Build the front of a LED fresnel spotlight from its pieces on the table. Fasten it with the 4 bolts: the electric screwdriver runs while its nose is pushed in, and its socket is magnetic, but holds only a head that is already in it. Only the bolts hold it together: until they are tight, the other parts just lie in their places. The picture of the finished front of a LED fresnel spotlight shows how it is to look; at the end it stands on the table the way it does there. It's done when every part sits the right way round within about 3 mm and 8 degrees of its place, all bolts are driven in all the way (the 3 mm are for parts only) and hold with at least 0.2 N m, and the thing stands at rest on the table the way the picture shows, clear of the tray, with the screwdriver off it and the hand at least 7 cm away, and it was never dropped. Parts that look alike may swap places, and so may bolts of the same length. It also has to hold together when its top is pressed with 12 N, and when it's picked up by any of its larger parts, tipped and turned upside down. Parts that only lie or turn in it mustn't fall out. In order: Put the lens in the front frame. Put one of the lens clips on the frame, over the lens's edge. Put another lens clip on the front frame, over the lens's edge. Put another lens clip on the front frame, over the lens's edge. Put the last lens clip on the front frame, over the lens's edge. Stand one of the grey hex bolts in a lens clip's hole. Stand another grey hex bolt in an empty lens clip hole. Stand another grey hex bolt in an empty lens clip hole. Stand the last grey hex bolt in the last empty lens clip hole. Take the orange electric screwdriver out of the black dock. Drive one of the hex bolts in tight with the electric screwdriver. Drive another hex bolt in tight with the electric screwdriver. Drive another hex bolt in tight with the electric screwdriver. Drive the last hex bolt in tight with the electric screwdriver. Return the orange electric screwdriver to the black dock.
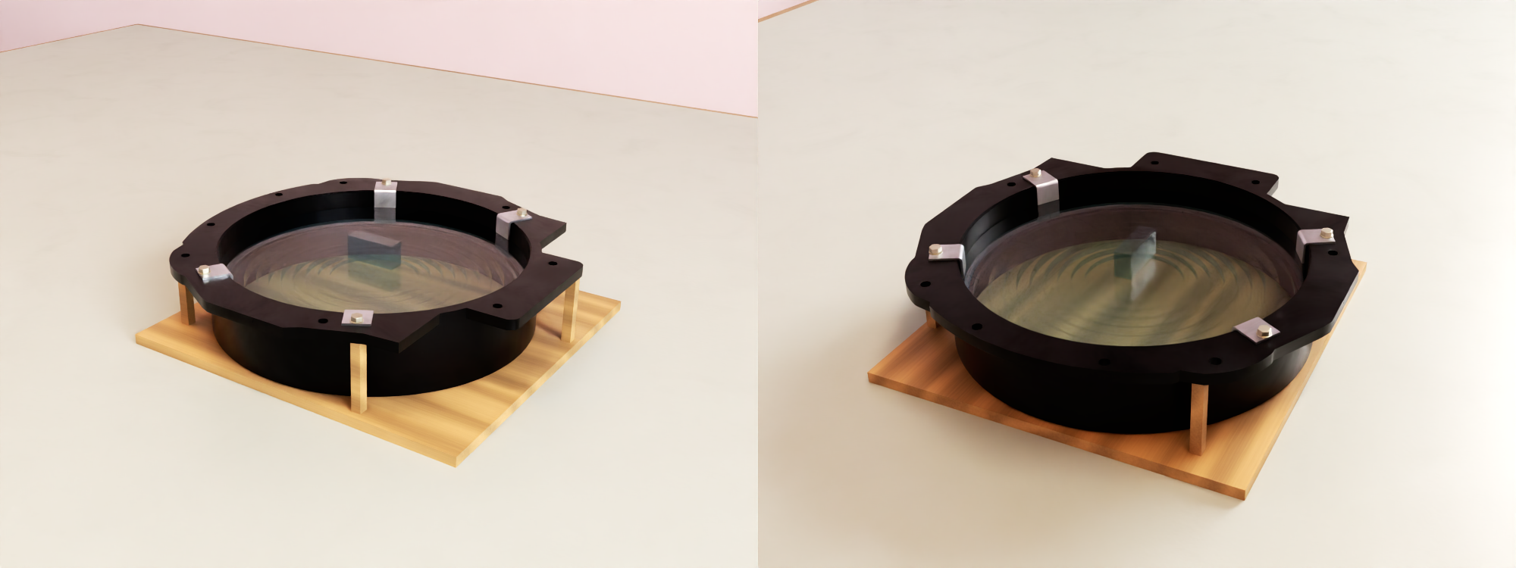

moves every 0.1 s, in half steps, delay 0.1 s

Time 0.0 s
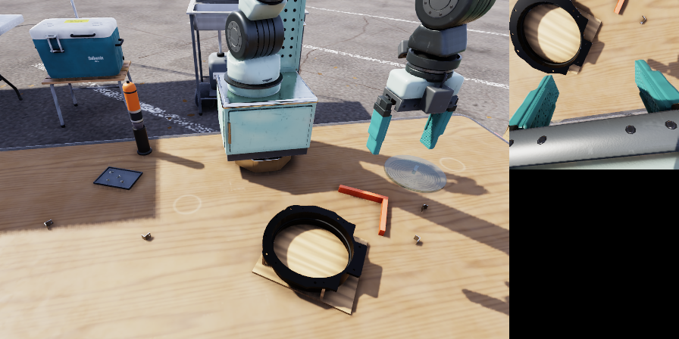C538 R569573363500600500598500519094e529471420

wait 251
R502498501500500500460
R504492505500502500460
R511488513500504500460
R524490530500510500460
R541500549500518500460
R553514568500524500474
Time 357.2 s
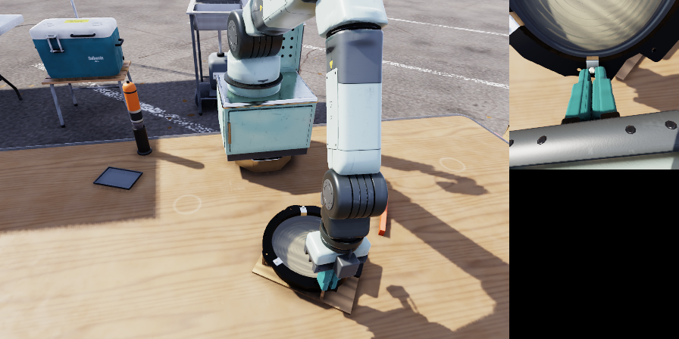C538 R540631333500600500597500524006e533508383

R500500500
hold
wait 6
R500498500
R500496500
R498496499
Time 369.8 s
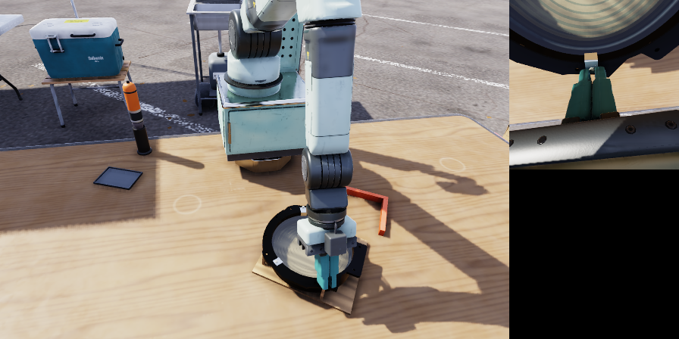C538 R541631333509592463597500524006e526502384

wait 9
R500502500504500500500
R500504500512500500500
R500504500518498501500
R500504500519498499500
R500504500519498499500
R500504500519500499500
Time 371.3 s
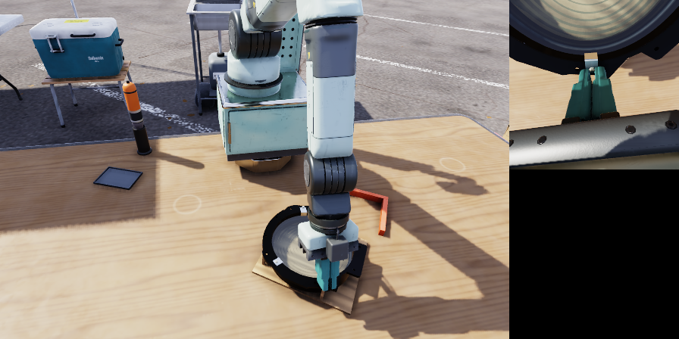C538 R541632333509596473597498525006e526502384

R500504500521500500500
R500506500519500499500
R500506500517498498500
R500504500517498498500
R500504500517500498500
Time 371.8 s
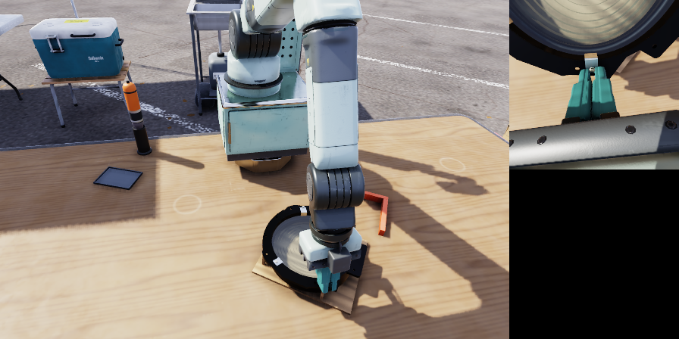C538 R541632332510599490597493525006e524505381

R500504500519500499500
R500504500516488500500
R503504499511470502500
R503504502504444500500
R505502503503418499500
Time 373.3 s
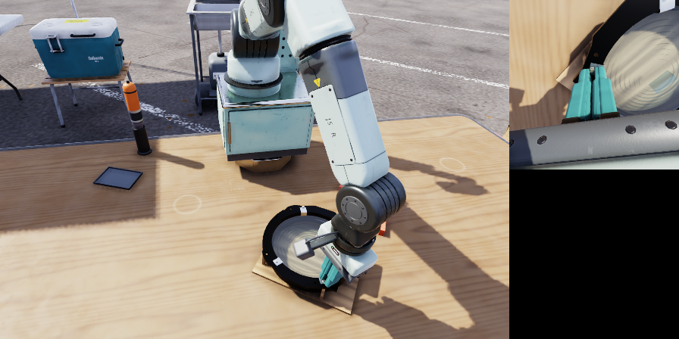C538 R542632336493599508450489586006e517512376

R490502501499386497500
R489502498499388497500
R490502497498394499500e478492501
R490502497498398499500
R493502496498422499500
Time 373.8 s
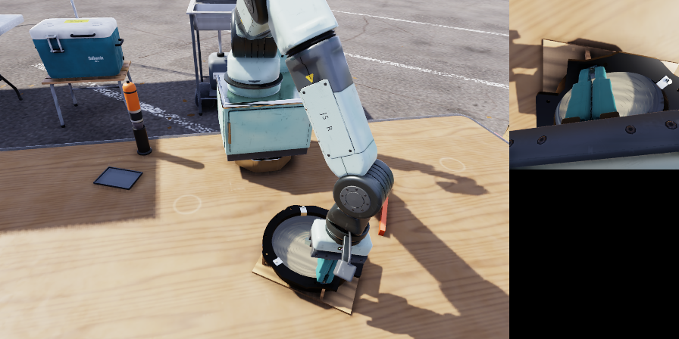C538 R540632338490599498401490496006e511511376

R495502497500446500500
R499502497500478500500
R501502498498510499500
R504502500498544499500
R507502500500574500500
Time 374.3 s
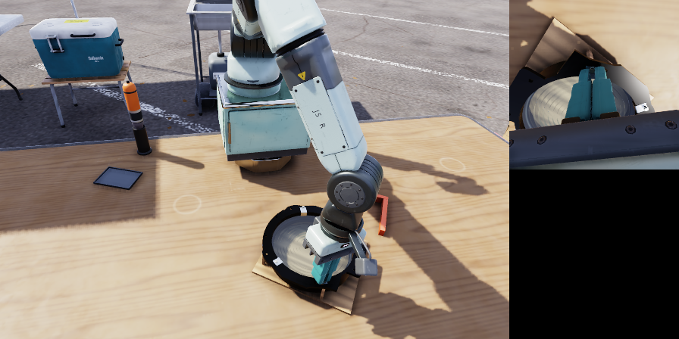C538 R539632337491599494409490460006e508510376

R509502501500598500500
R510500499498610499500
R511500497497618501500
R510500494499616502500
R509500492500616500500
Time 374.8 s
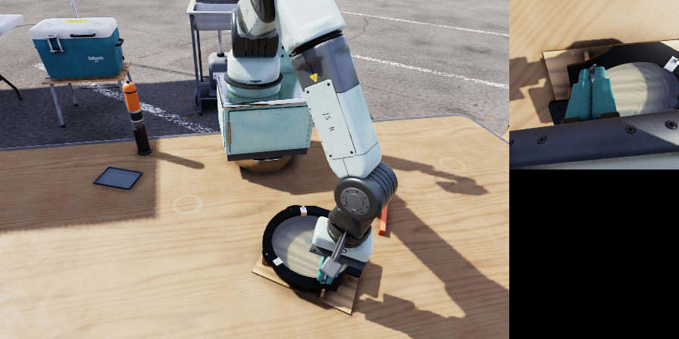C538 R541632337490599502409490541006e515511377

R508502491500616500500
R504502489500618500500
R502502488500618500500
R500500488500616500500
R497502489499614502500
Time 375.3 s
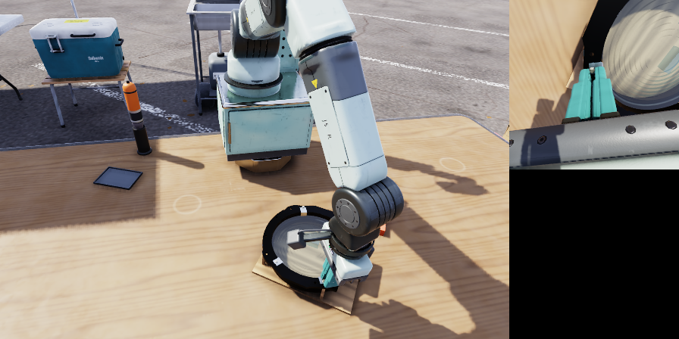C538 R543632335498599511489489599006e519513376

R494502490499616502500
R493502492499618502500
R491502492499616502500
R490502494499614502500
R490502497500616500500
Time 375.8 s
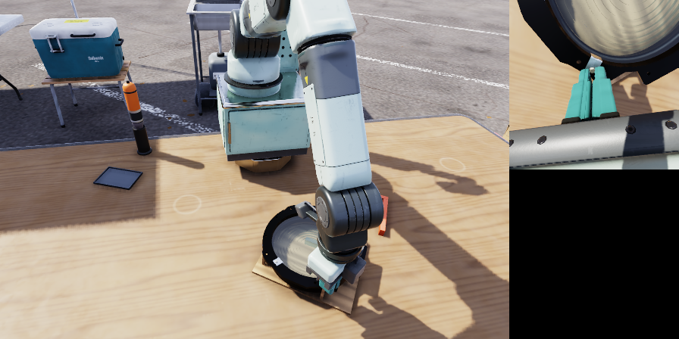C538 R542632333508599508579489560006e521511378

R489502498502616501500
R490502501502618501500
R491502504499614502500
R492502507499618502500
R492502509502616501500
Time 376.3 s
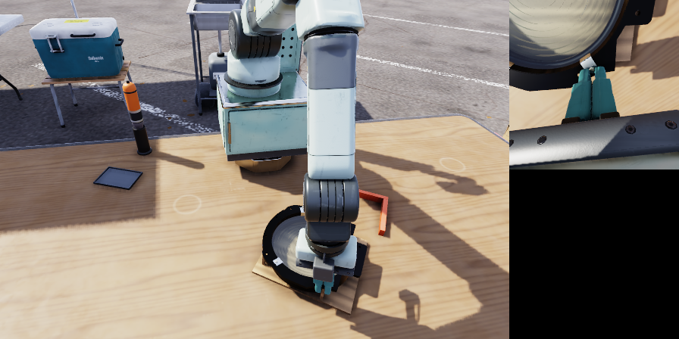C538 R539632332511599497592488463006e527508381

R494502510503616499500
R496502511500616500500
R498502511500616500500
R500502512500618500500
R503502511501614498500
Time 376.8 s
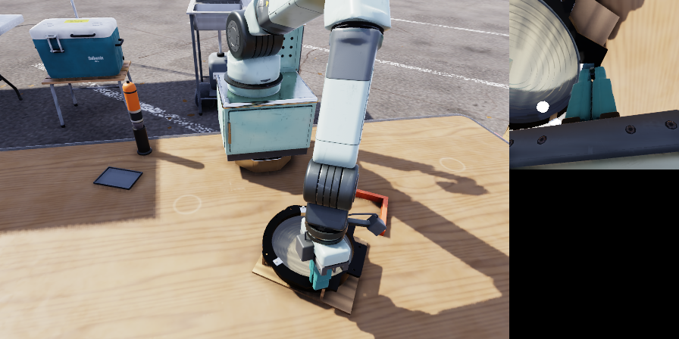C538 R537632334504599489515489402006e541507387

R506502510500614500500
R507500508502616501500
R510500506500616500500
R511500504500612500500
R510502503500602500500
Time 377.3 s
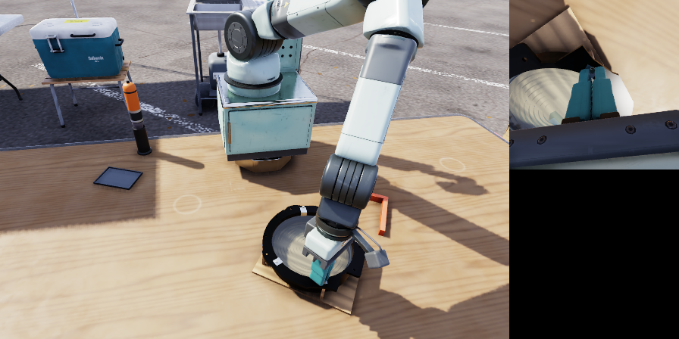C538 R538632337493599492423490437006e561515395

R509502501500582500500
R505502499498556499500e523528508
R503502499498532499500
hold
R501502498
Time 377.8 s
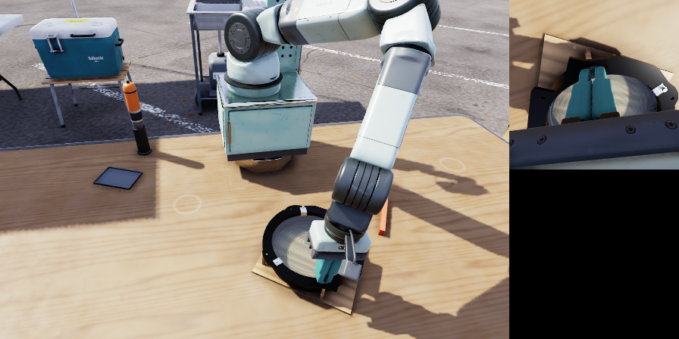C538 R540632338490599497401490495006e569523399

hold
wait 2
R501500498500500500500
R498498499
hold
hold
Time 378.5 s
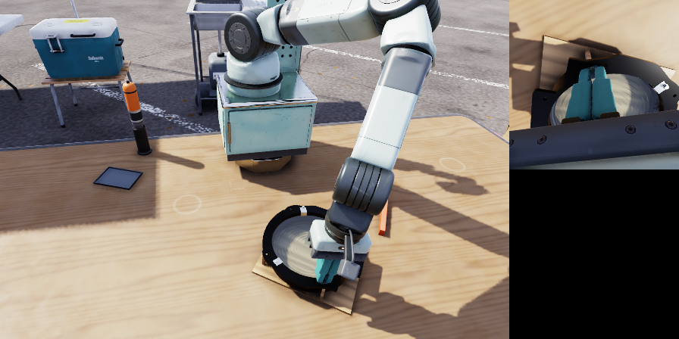C538 R540632338490599498401490497006e569524399

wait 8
R501498498
hold
hold
R499496497498500499500
hold
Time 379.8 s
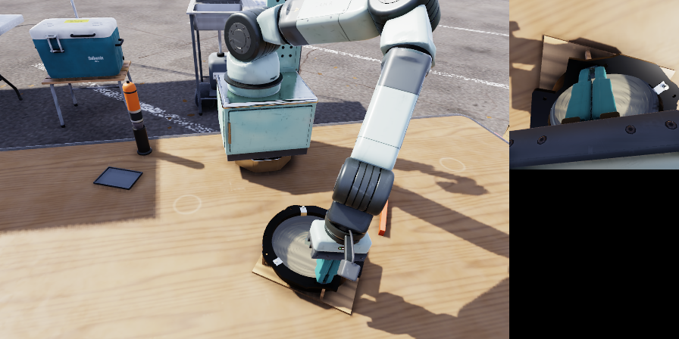C538 R540632338490599498401490497006e569524399

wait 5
R499498497
hold
R499500497497500501515
R499500497497500501510
hold
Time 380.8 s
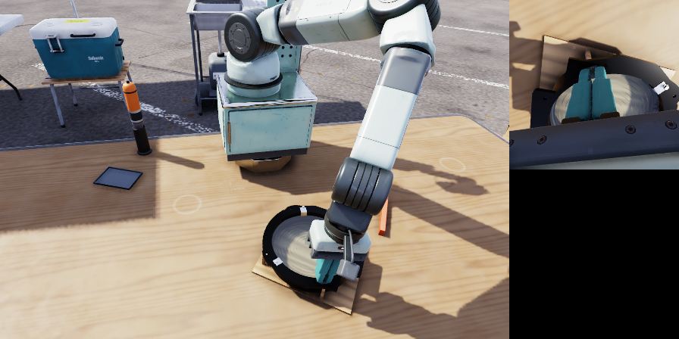C538 R540632338490599498401490497006e569523399

hold
R502502501
hold
hold
hold
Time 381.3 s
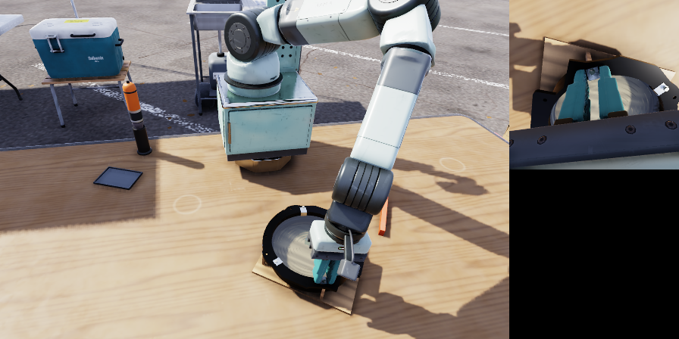C538 R540632337490599497401490497016e569524399

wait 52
R500492500
R499482502
R495462501
R487444502500498500540
R471426506500496500540
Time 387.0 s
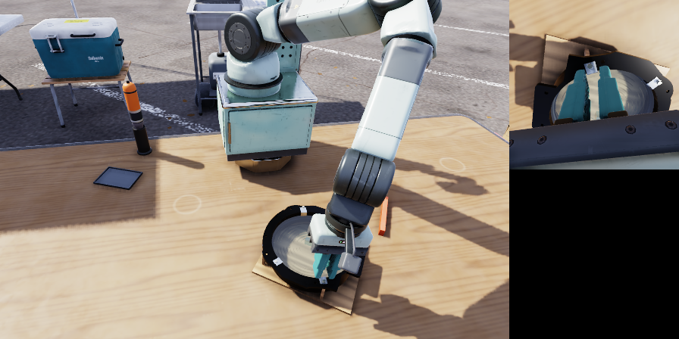C538 R539627337490599497401490497016e568521400

R454418513501496498540
R439420518503496499529
R426426520500494500500
R421436526500492500500
R417442528501492498500
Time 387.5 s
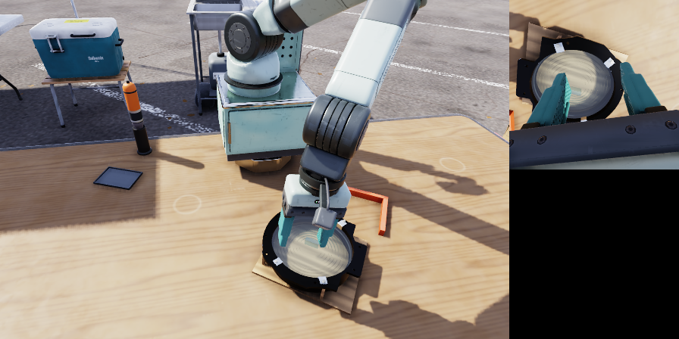C538 R525607341491600496401491492062e562505404

R416450535503492499500
R410454541503492499500
R411458546501490498500
R414462550501490498500e451454513
R415466552500490500500
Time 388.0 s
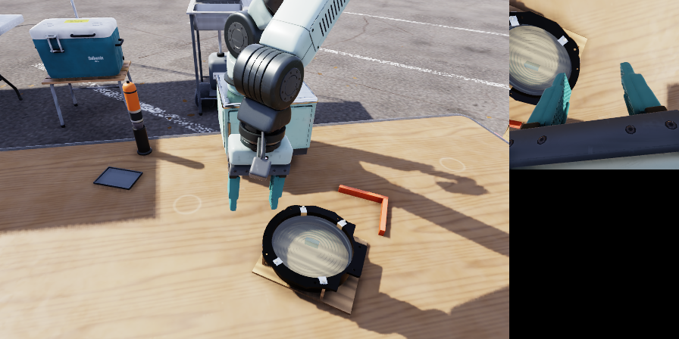C538 R502595351493600496402492484062e548490406

R411466555500490500500
R413466559501490498500
R416468562503490499500
R418470566502490501500
R423472569502490501500
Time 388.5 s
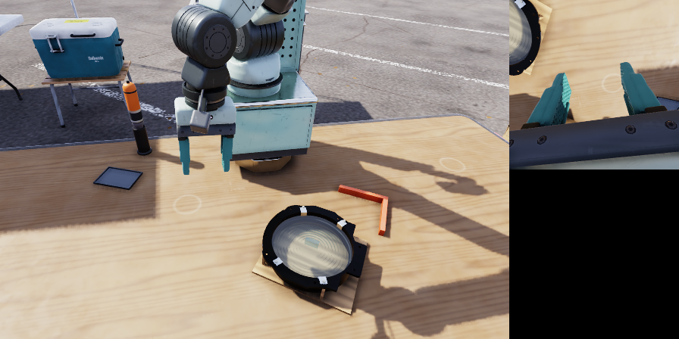C538 R480586366494600496403493475062e534479410

R428474569501490498500
R427476571501488498500
R428478574503488499500
R429478579503488499500
R431482580503488499500
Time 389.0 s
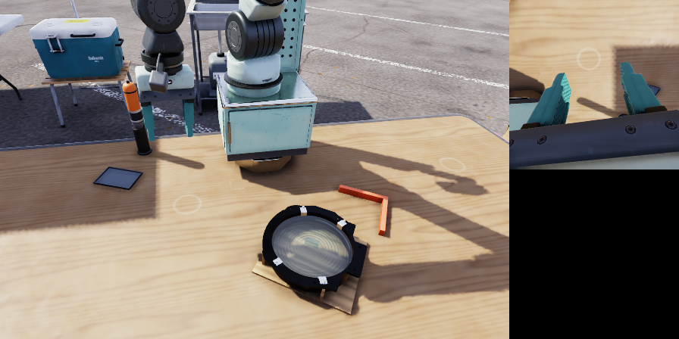C538 R461580384495600496406494465062e519470419

R430484582501488498500
R429486584501488498500
R434486582501486498500
R436488583503486499500
R438490584503486499500
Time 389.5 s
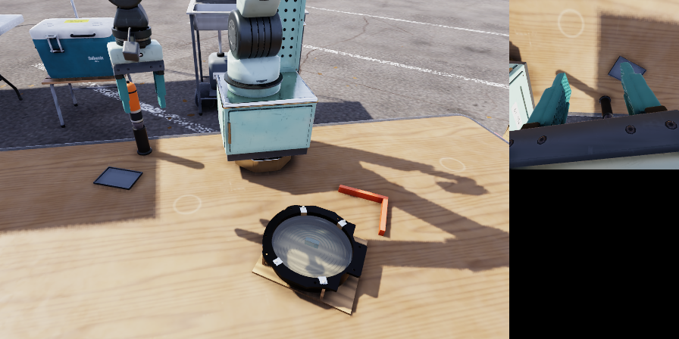C538 R444576405497600496411496454062e505465428

R439492587503486499500
R442492589503486499500
R446496591503486499500
R447498592503488499500
R448500595503488499500
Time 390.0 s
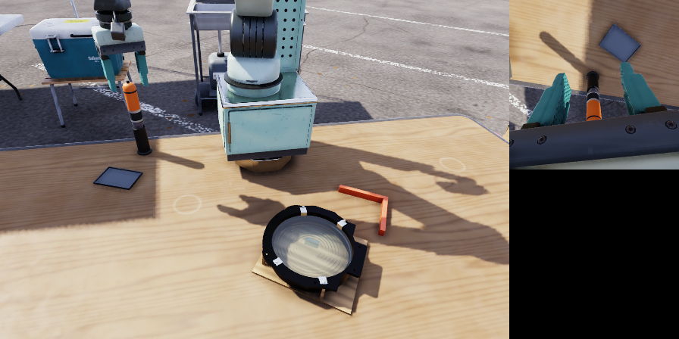C538 R429574428499600497417497444062e494464432

R449504600503486499500
R456510601503486499500
R463514596503486499500
R471520583503488499500
R478526570503492499500
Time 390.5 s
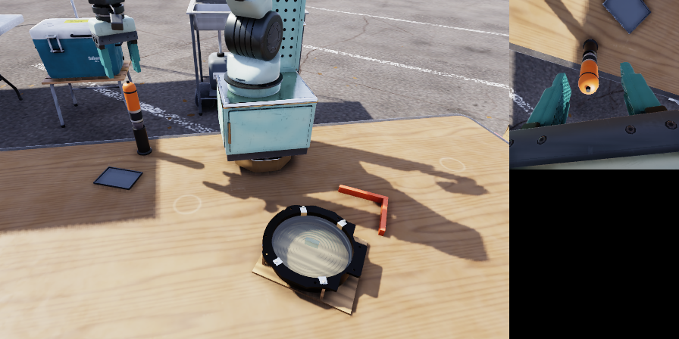C538 R417576453500600499425499434062e480466433

R488526546500494500500
R494522522
R498516508
hold
hold
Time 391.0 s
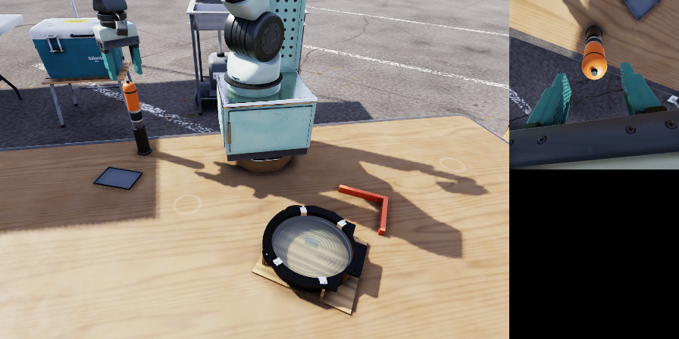C538 R414582461500600499427499432062e470469434

R500500500
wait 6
R500504500
R500510500
R500522500
R500534500
R502542501
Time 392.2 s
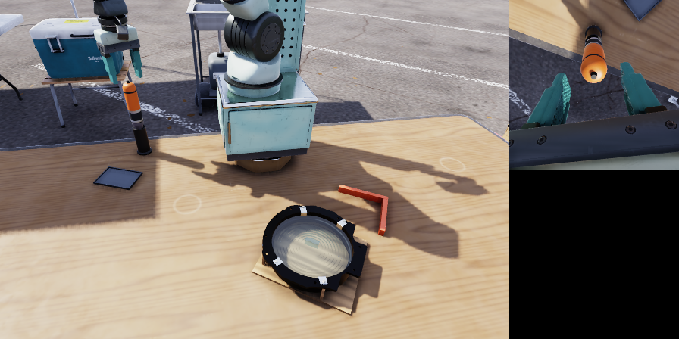C538 R414585461500600499427500432062e468470434

R502546501
R502546501502500501500
R501546503
R499546502
R498544499
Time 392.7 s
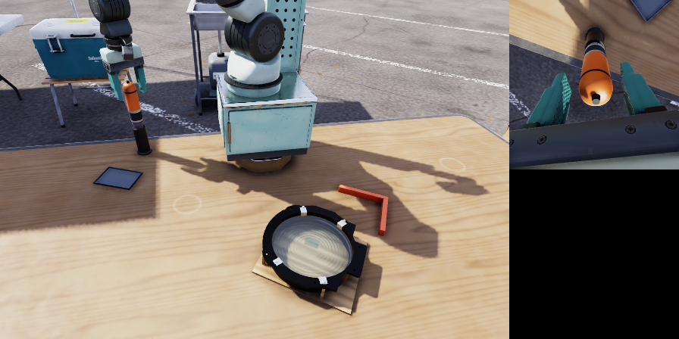C538 R415597462500600500427500432062e460475432

R498538499
R500528500
R500514500
R501506498
R500500500500500500460
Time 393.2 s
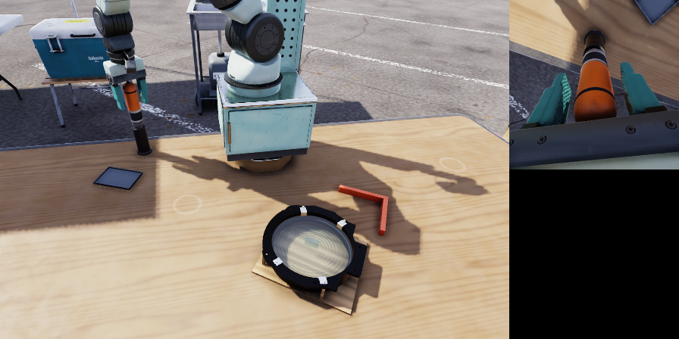C538 R415604461500600500427500432062e453479433

R500500500500500500460
R499500502500500500460
R500500500500500500460
R500500500500500500460
R502500501500500500490
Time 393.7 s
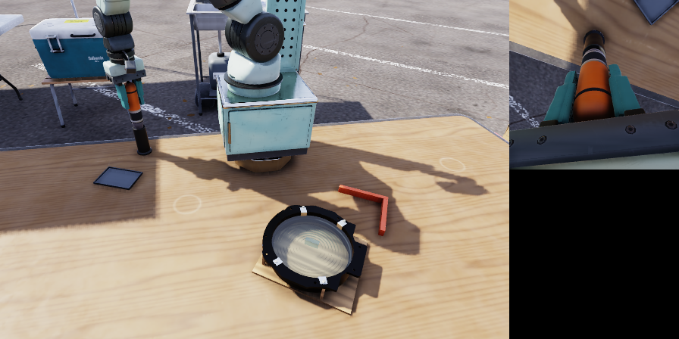C538 R414604461500600500427500432036e453479433

R502500501500500500490
R502500501501500498490
hold
hold
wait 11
R502494501
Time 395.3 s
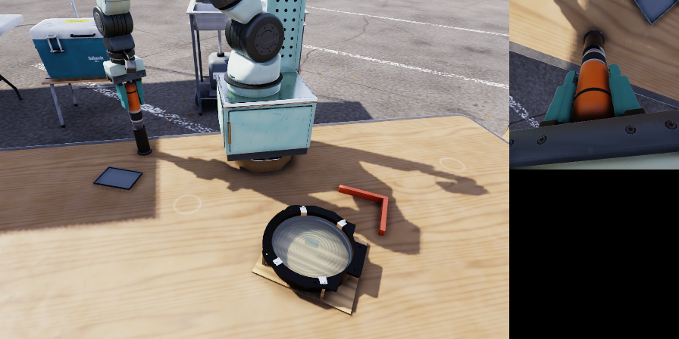C538 R414604461500600500427499431036e453479433

R502484501
R503466499
R501444498500500500500
R500420500
R500404500
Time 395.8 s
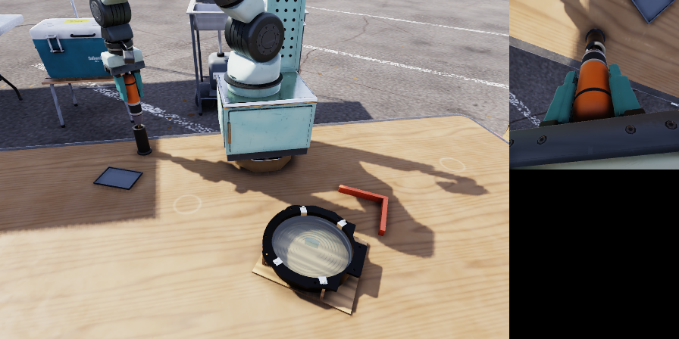C538 R415596461500600500427500432036e458476432

R503398490500498500500
R509404475500492500500
R518428453500484500500
R530456427500476500500
R543478409500470500500
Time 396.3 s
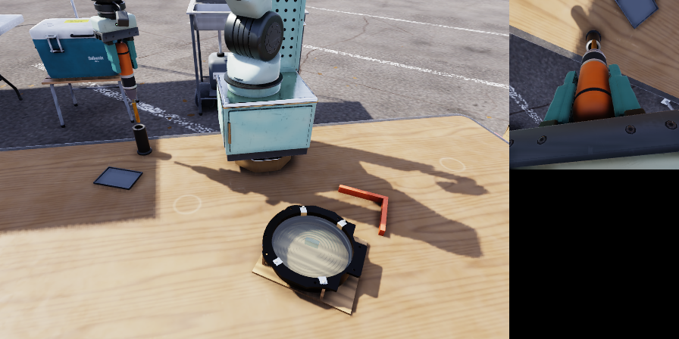C538 R418574455500600500432500426036e478466436

R550486404498466499500
R554488406498464499500
R559490409498464499500
R567494412500462500500
R569498415500462500500
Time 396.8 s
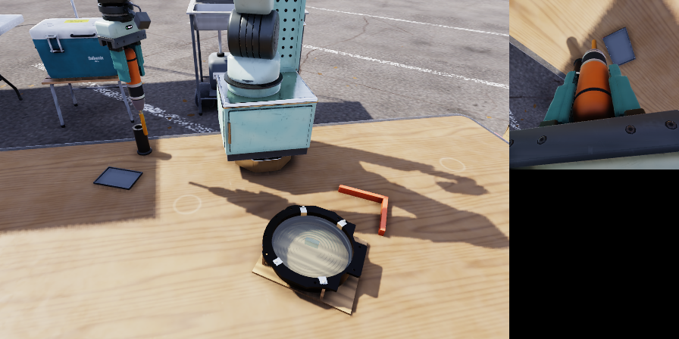C538 R432571431500600500458500409036e492461444

R570498418498462499500
R569496420498460499500
R573498417498458499500
R576500417500458500500
R575502421500458500500
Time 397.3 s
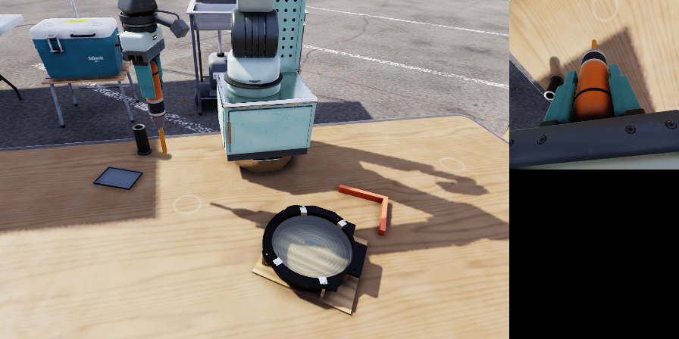C538 R450572410500600500492500400036e497460451

R576502424500458500500
R581502431498458499500
R589504438498460499500
R595506446498458499500
R598508454501460498500
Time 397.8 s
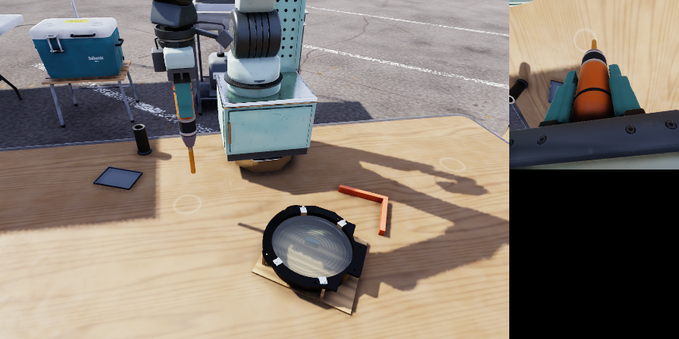C538 R472573392500600500529500404036e501460447

R600510463501460498500
R600510470500460500500
R602510475498460499500
R603510481500460500500
R606512485501460498500
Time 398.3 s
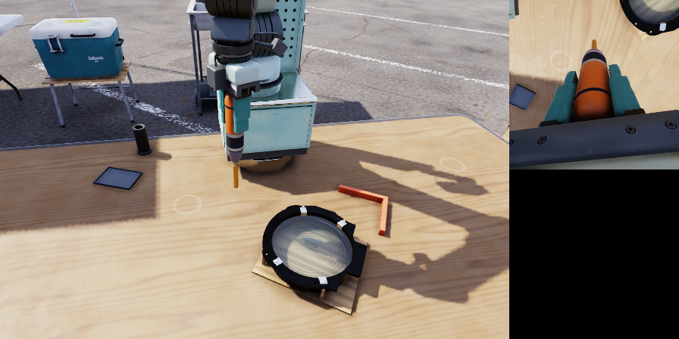C538 R498576384500600500561500421036e506461443

R605514486501460498500
R602516487500462500500e542508476
R601520489500464500500
R592524493498468499500
R574528499499474497500
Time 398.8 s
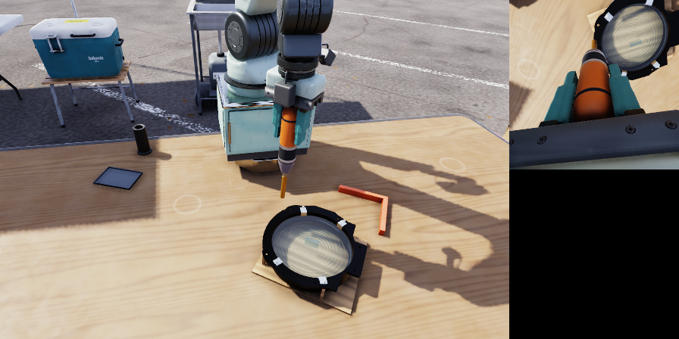C538 R524581381500600500584501446036e515462437

R555528501501482498500
R529524503500490500500
R513516501
R502506501
hold
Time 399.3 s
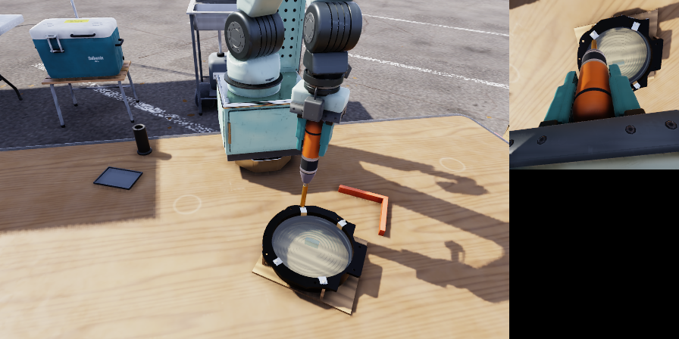C538 R534587382500600500590500456036e522465432

hold
hold
R500498500
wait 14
R502498504
R505500507
R506504513
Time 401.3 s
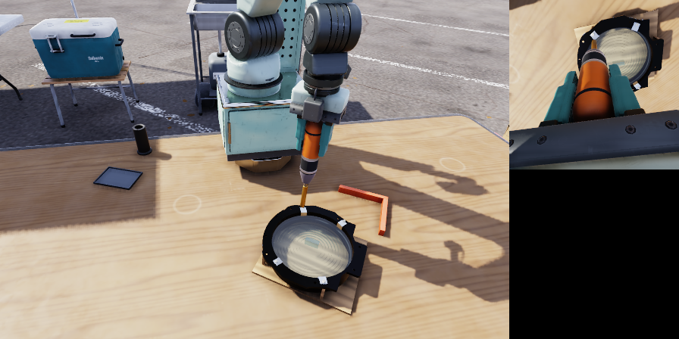C538 R534588382500600500590500455036e522465432

R508506518
R507508516
R504508509
hold
R500500500
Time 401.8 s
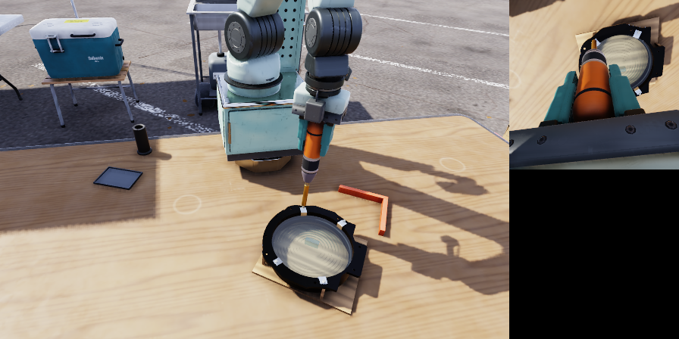C538 R536590385500600500590500455036e523465432

hold
hold
hold
hold
hold
hold
hold
hold
hold
hold
R501498498
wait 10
R500498500
hold
hold
hold
hold
hold
R500498500
R500500500
R500502500
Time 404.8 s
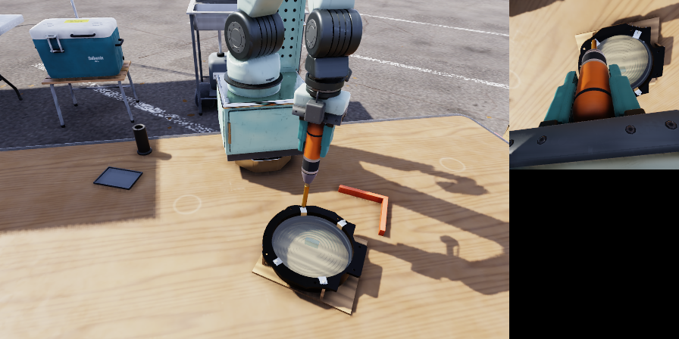C538 R536590385500600500590500455036e523465431

R500506500
R500508500
R500508500
R500508500
hold
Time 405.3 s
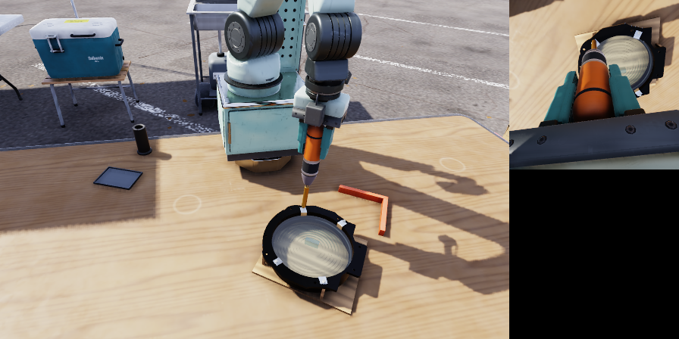C538 R536591385500600500590500456036e524466430

hold
R500506504
R501506503
R500506500
hold
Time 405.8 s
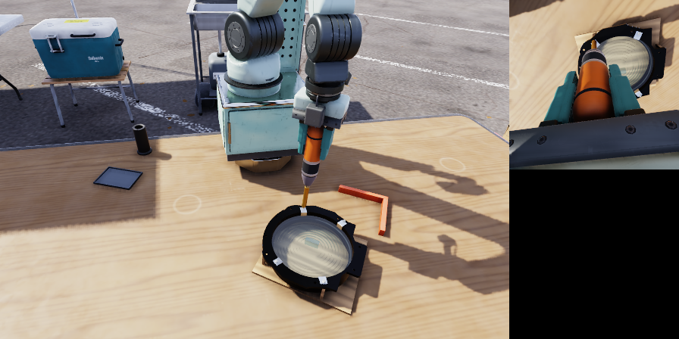C538 R536592385500600500590500456036e524466430

hold
R501506503
R500508500
hold
hold
